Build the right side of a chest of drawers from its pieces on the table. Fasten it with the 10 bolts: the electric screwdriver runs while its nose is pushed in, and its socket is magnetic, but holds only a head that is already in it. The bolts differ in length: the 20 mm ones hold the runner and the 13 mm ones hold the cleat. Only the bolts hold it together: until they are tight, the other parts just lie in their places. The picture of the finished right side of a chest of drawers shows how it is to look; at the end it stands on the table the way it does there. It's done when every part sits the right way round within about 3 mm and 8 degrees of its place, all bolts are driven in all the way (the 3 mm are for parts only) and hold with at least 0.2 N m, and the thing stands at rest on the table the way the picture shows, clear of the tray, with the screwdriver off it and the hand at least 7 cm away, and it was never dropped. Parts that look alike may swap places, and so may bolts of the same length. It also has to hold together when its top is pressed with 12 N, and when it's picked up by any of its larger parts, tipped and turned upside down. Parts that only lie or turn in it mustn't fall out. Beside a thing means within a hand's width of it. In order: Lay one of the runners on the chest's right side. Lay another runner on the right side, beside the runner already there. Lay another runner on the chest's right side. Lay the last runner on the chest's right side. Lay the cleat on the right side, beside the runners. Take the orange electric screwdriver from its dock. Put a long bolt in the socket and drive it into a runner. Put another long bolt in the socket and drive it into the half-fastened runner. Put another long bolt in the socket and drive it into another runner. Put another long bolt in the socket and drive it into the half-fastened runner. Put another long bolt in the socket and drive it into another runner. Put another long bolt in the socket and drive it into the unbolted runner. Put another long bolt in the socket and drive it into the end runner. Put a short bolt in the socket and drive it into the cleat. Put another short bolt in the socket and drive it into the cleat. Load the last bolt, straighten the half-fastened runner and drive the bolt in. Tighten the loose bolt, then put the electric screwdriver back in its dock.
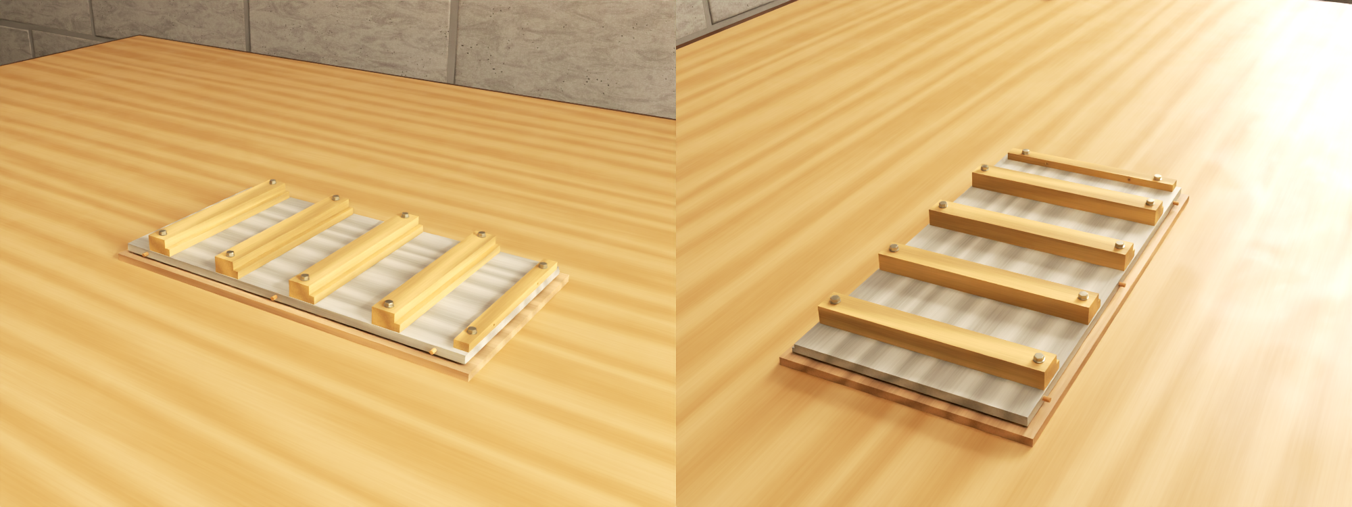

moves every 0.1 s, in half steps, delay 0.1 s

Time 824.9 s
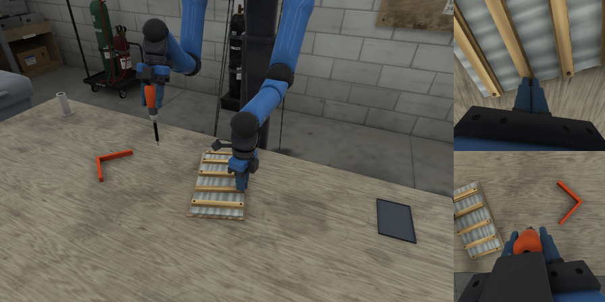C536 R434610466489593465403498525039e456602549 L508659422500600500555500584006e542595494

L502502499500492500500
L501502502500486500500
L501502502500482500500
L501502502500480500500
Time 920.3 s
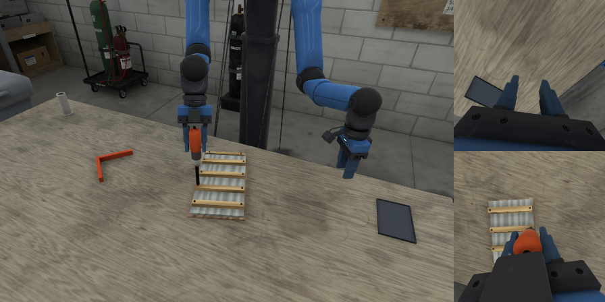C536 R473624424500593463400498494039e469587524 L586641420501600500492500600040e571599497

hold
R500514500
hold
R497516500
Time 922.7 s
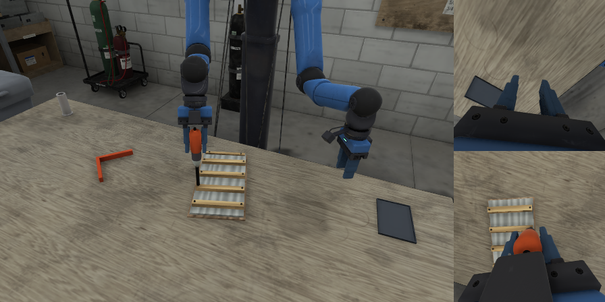C536 R473625424500593463400498494039e469587524 L586641420501600500492500600040e571599497

hold
hold
hold
R500514500
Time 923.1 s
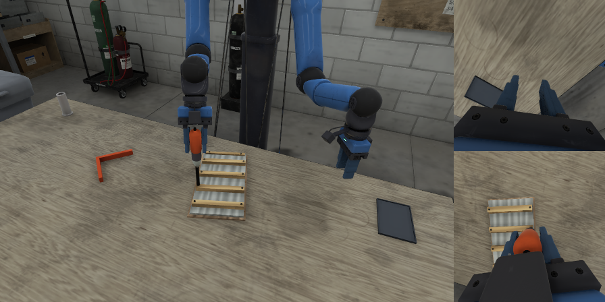C536 R473625424500593463400498494039e469587524 L586641420501600500492500600040e571599497

hold
hold
hold
hold
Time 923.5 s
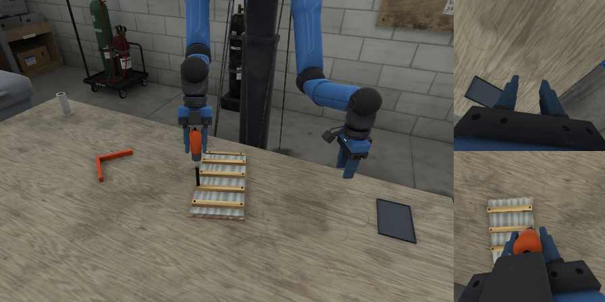C536 R473625424500593463400498494039e469587524 L586641420501600500492500600040e571599497

R499514498
hold
hold
hold
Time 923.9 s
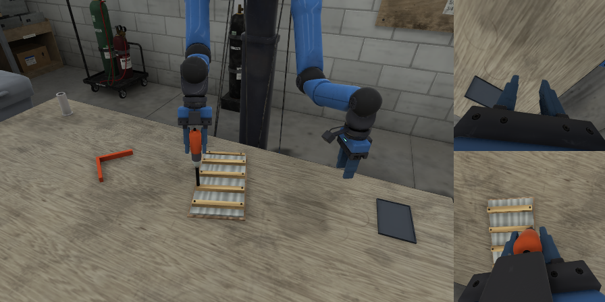C536 R473626424500593463400498494039e469587524 L586641420501600500492500600040e571599497

R500514500
hold
hold
hold
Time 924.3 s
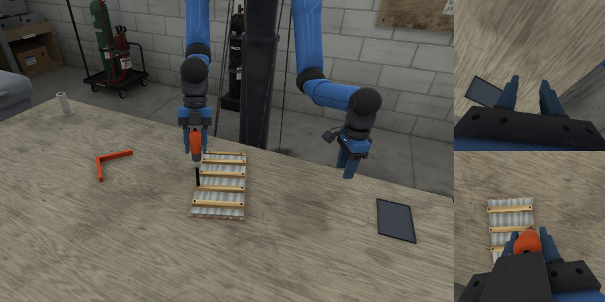C536 R473626424500593463400498494039e469587524 L586641420501600500492500600040e571599497

R500514500
hold
hold
R500514500
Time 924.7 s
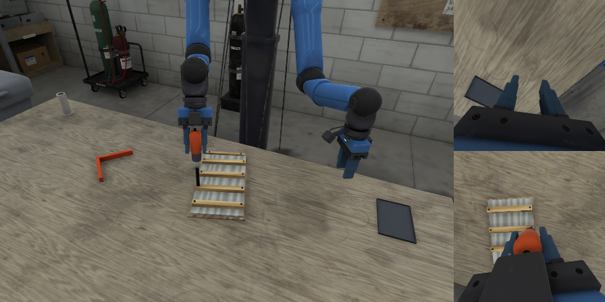C536 R473626424500593463400498494039e469587524 L586641420501600500492500600040e571599497

hold
hold
hold
hold
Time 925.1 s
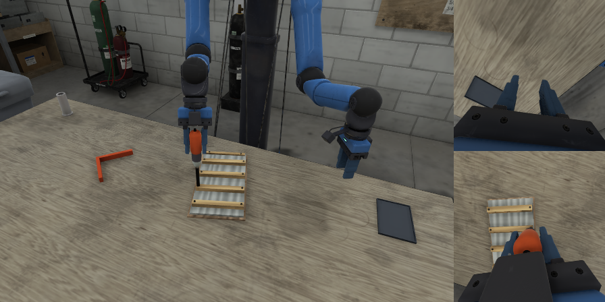C536 R473626424500593463400498494039e469587524 L586641420501600500492500600040e571599497

R500510500
R500508500
R500504500
R500502500
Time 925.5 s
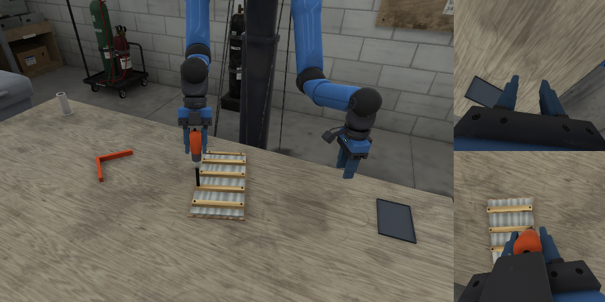C536 R473626424500593463400498494039e469587524 L586641420501600500492500600040e571599497

R500502500
hold
hold
hold
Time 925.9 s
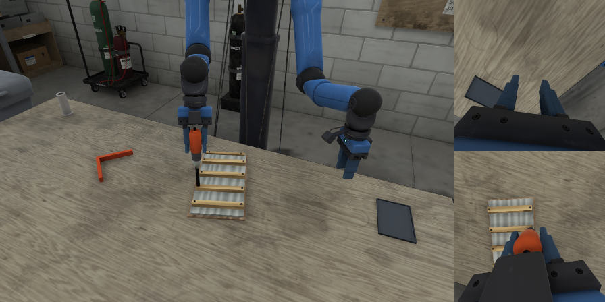C536 R473625424500593463400498494039e469587524 L586641420501600500492500600040e571599497

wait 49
R498504501
R497502502500500497500
R491502505497500492500
R486502508496500488500
R479504512492500483500
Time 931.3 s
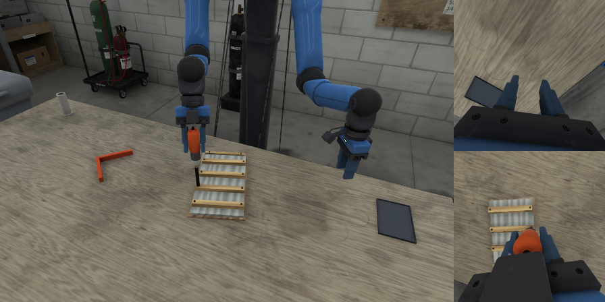C536 R472625424504592462400502494039e468588525 L586641420501600500492500600040e571599497

R474506513490500477500
R470508513490502475500
R468510515489502473500
R470514516489500473500
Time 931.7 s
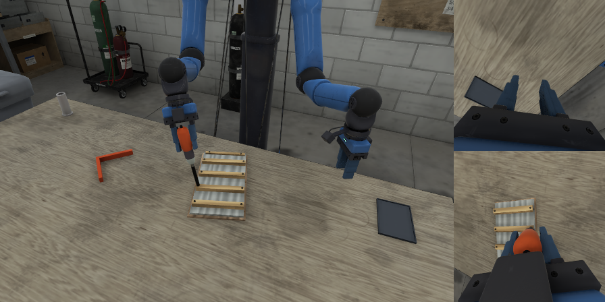C536 R466626427520587454402519494039e462593531 L586641420501600500492500600040e571599497

R472514517489500476500
R475510514491500479500
R480506510495500484500
R486496508497500490500
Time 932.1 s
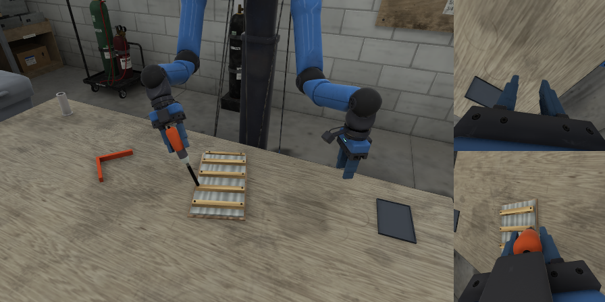C536 R460628430535577446407536491039e456597538 L586641420501600500492500600040e571599497

R494486505
R508476501501498502500
R525472496501496507500
R547474491503494513500
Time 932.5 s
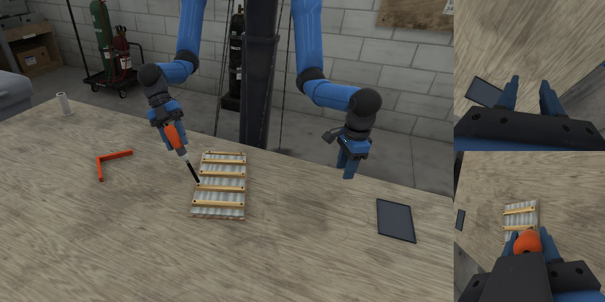C536 R460625431537576447408538491039e455597539 L586641420501600500492500600040e571599497

R564478488504494518500
R579482484505492519500
R586486483506490521500
R590488485506490523500
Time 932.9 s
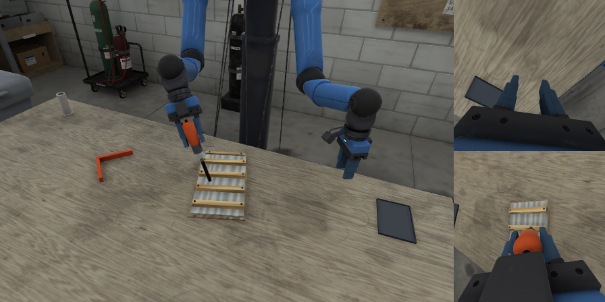C536 R475621427529583452404525486039e461595534 L586641420501600500492500600040e571599497

R592488484506490523500
R592486484509490524500
R589486484509490521500
R579488487508490519500
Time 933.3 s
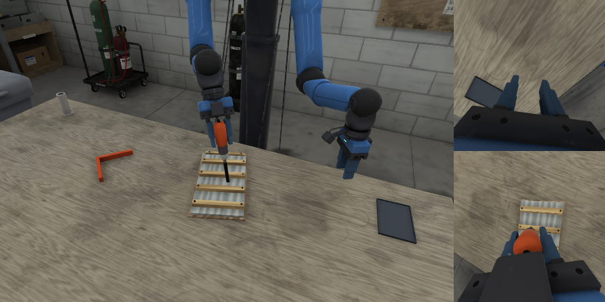C536 R495619423516590459402508480039e473588526 L586641420501600500492500600040e571599497

R565492492508492517500
R545496495504494512500
R528500496502496506500
R513504500
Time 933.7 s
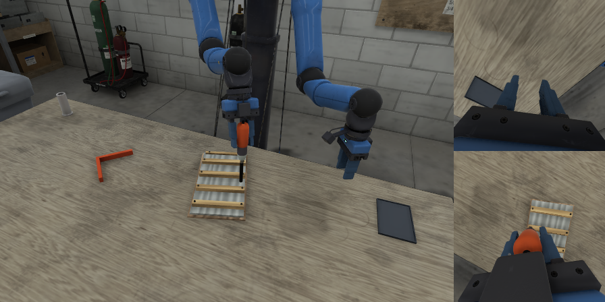C536 R508618421508593464403498474039e482580519 L586641420501600500492500600040e571599497

R501502502
R498500501
hold
hold
hold
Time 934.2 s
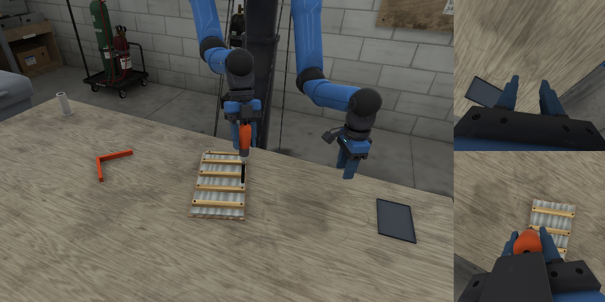C536 R509619421508593464403498474039e483579518 L586641420501600500492500600040e571599497

hold
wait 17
R500500500
R498506501
R500510503
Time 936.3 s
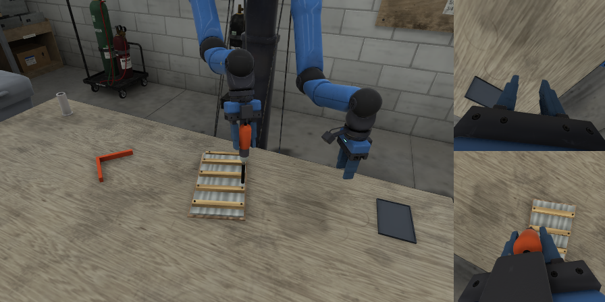C536 R509620421508593464403498474039e483579518 L586641420501600500492500600040e571599497

R500516503
R501516502
R500512503
R500508500
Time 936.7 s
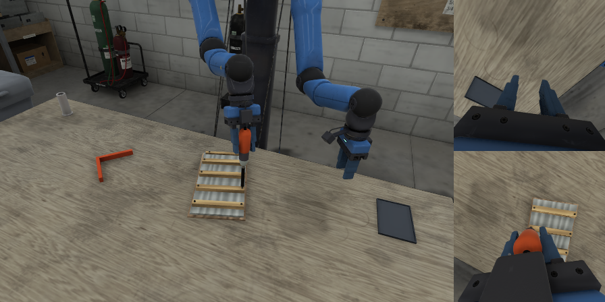C536 R509623421508593464403498474039e483580519 L586641420501600500492500600040e571599497

R500508500
R500506503
R500510503
R498514501
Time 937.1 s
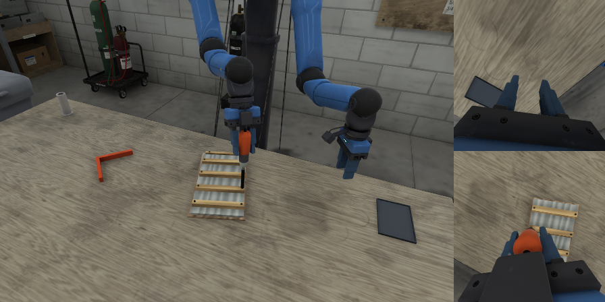C536 R509625421508593464403498474039e483580519 L586641420501600500492500600040e571599497

R498516501
R498516501501500502500
R498514501
R498514501
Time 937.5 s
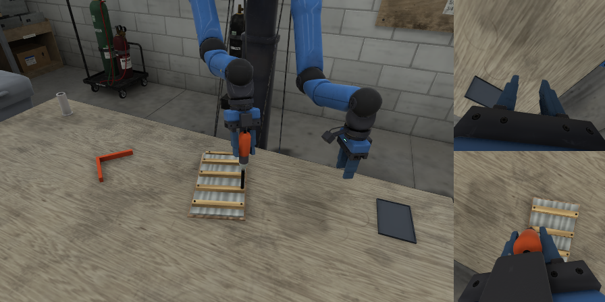C536 R509626421508593464403498474039e483580519 L586641420501600500492500600040e571599497

hold
hold
hold
hold
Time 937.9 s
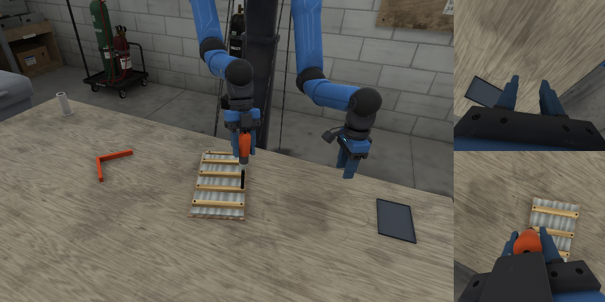C536 R509626421508593464404498473039e483580519 L586641420501600500492500600040e571599497

hold
hold
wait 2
R500510503
R500508503
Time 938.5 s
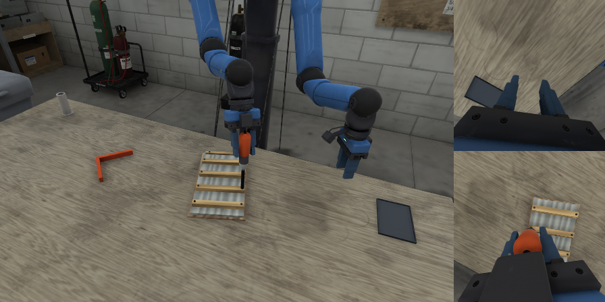C536 R509626421508593464404498474039e483580519 L586641420501600500492500600040e571599497

R498504501
R498502501
R498502501
hold
